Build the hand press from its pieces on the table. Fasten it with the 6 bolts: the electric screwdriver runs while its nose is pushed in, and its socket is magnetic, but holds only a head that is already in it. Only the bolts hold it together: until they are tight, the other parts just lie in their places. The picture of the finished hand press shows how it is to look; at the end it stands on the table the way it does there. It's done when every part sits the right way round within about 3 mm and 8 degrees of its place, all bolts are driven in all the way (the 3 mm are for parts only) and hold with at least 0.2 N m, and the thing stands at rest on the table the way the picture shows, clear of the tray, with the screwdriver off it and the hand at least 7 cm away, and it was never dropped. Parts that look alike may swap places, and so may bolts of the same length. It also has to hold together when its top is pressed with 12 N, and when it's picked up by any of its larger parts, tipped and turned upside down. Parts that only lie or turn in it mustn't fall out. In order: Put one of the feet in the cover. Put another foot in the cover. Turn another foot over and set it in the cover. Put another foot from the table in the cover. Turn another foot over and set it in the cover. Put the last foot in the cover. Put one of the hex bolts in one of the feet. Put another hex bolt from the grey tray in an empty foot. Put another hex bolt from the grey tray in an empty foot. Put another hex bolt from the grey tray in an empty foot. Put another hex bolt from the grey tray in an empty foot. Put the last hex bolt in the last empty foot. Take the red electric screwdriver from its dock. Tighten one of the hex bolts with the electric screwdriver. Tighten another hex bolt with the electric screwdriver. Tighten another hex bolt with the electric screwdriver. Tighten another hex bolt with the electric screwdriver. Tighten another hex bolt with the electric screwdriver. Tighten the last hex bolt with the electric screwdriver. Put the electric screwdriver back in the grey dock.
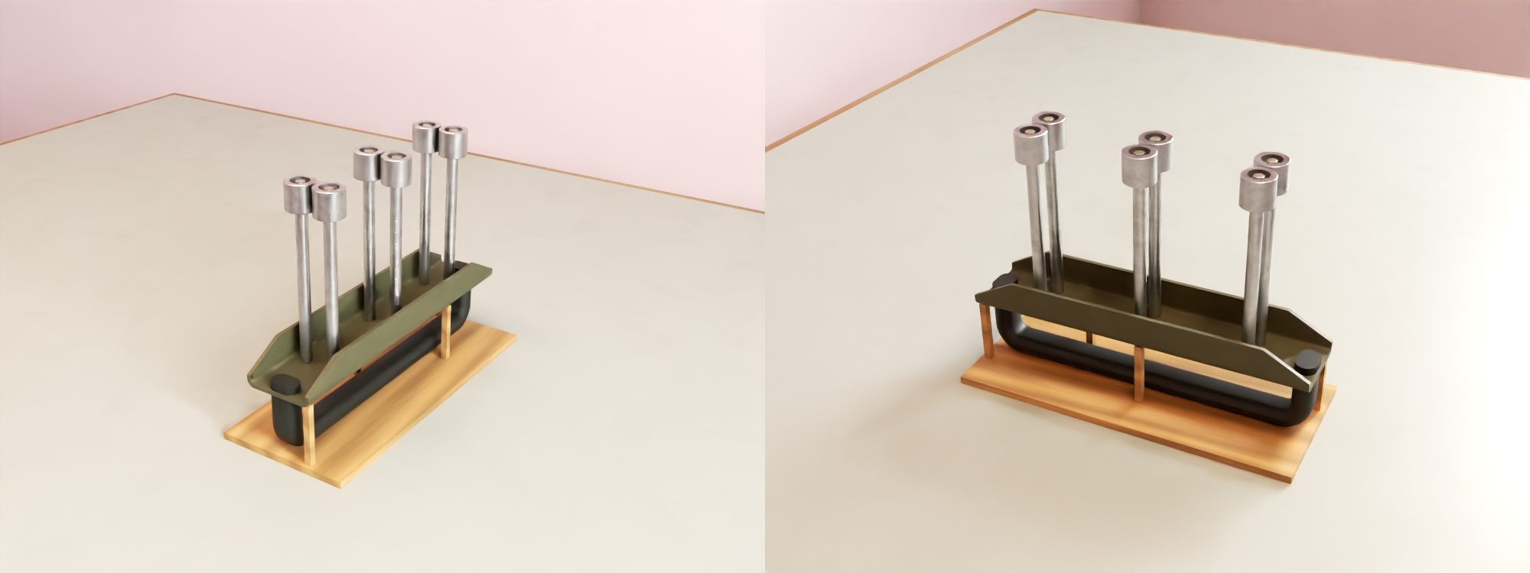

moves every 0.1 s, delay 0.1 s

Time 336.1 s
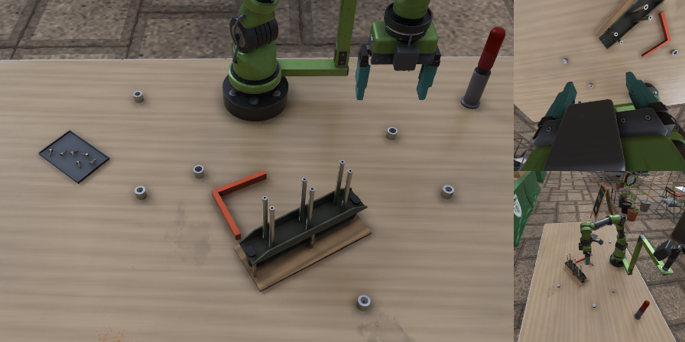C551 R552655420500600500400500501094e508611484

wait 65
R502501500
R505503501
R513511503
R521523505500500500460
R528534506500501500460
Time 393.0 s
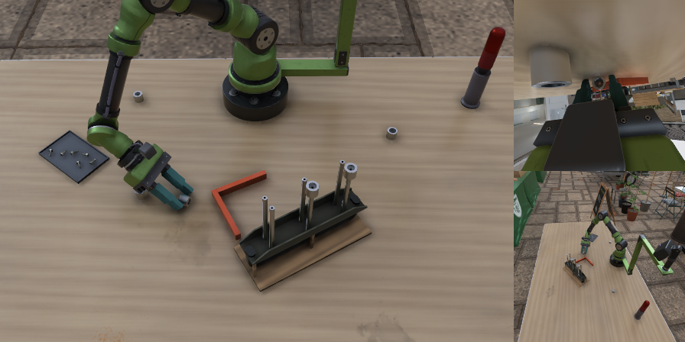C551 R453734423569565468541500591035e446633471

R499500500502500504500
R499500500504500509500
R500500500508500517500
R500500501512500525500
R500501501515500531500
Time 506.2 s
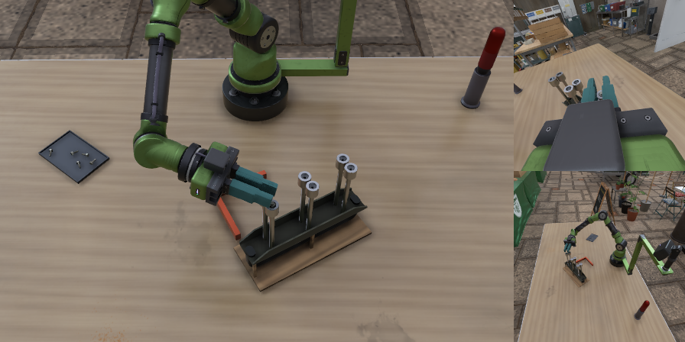C551 R498678386592517464464501407014e460624468

R464494521501506504500
R456499525503511507500
R454505527505516509500
R454511527508521511500
R454515526510524513500
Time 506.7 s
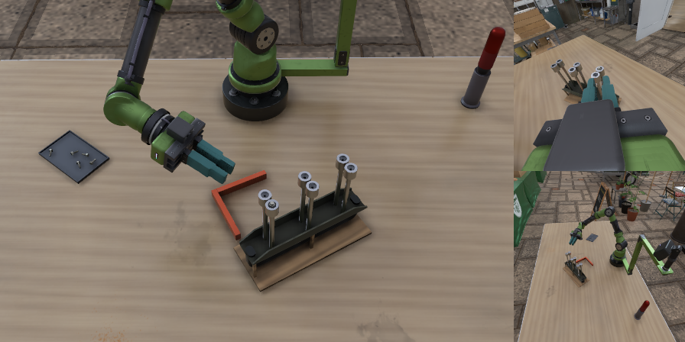C551 R477679399577532445442501419014e464615484

R455519524512525513500
R455522523513526512500e528487519
R457523522514527511500
R458523522516527510500
R458523522517527508500
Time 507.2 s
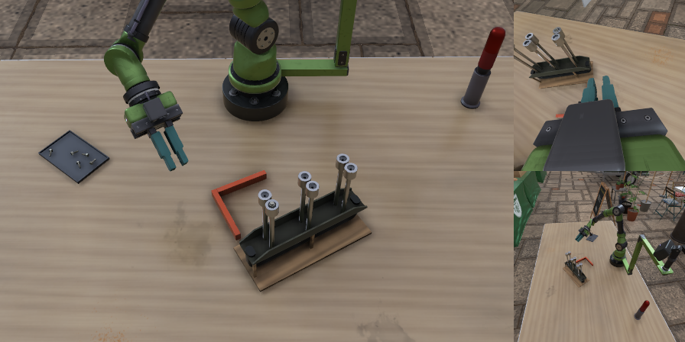C551 R453690411535561429410501456014e477608494

R458522523517527506500
R456523524518526505500
R455525524518526503500
R455525524518527501500
R456524524517527499500
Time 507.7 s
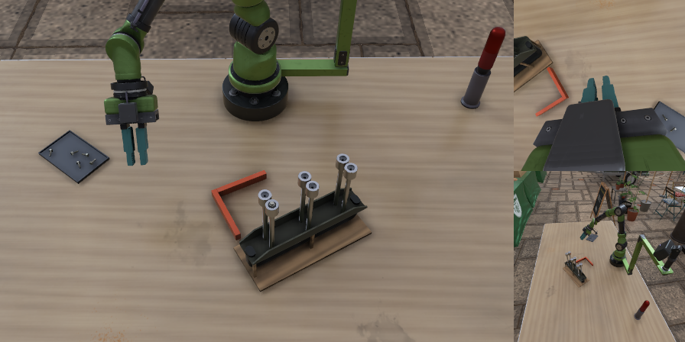C551 R430703424498583445400500504014e478608495

R456523524517526498500
R458522523517525496500
R458521524516525494500
R458521525515526493500
R457519526514525492500
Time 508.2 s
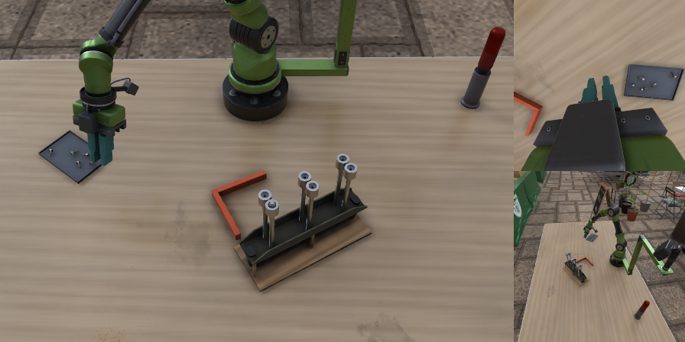C551 R404716438487597479415500553014e469614481

R456516527512523492500
R457515528510519492500
R458516527508516493500
R462515524505511495500
R467514520503507497500
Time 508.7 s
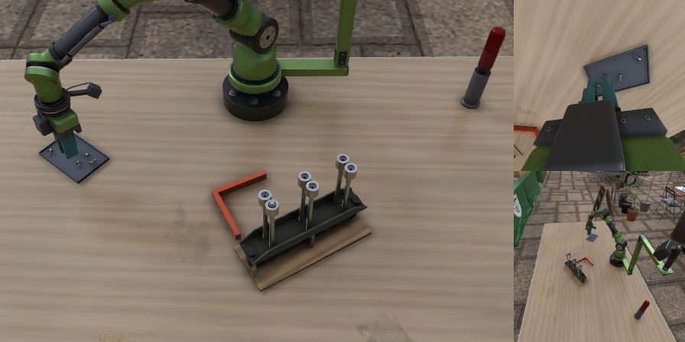C551 R384723450496600497434500575014e451628471

R477514515
R486515510
R493510504
R497505501
hold
